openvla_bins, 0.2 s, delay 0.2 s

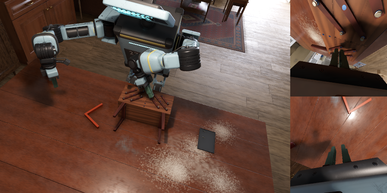R -478 -69 1082, -10 68 73, 50 67 -55, 18. L 34 -8 1163, 40 86 33, 39 -48 78, 6. Base. Camera 1019, 9 -68 -73

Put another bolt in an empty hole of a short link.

128 128 128 128 128 128 42 128 129 129 128 128 128 0 128 128 128
